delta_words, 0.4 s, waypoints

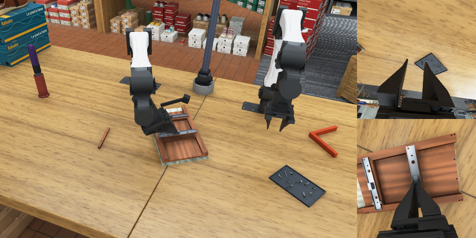R 9 666 847, 40 91 10, 25 0 -97, 6. L 344 606 802, -5 97 -23, 96 -1 -27, 38. Camera 725, 2 59 81, 100 -3 0

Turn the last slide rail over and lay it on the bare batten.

R right 2 down 7 tipaway 0 close 6 L right 0 tipaway 0
